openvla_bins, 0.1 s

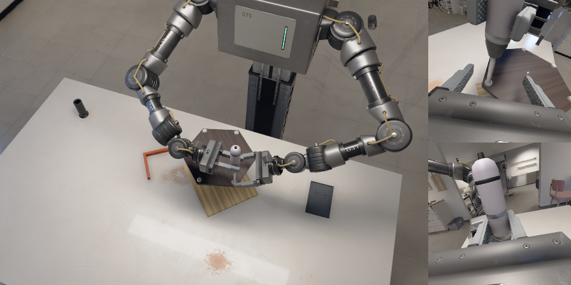R 81 72 1236, 95 25 -20, -32 79 -53, 34. L 87 105 1322, -92 17 35, 6 -83 55, 100. Base. Camera 1402, -3 -56 -83

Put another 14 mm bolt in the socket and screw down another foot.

128 128 128 128 128 128 0 138 126 125 128 128 128 143 128 128 128
